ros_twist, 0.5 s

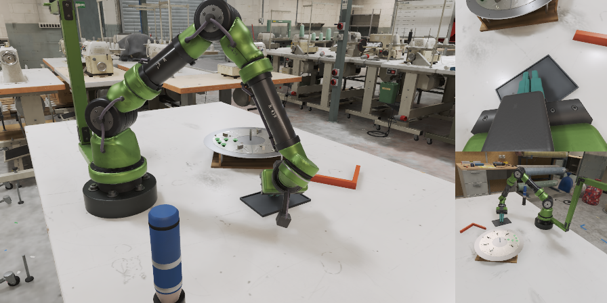R 325 -186 22, 36 70 -61, 89 -46 0, 6. Camera -172 -743 401, 51 79 -35, 84 -54 1

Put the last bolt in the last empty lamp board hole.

twist: {linear: {x: 0.005, y: 0.003, z: 0.032}, angular: {x: -0.03, y: -0.03, z: -0.02}}
gripper: {position: 0.000}
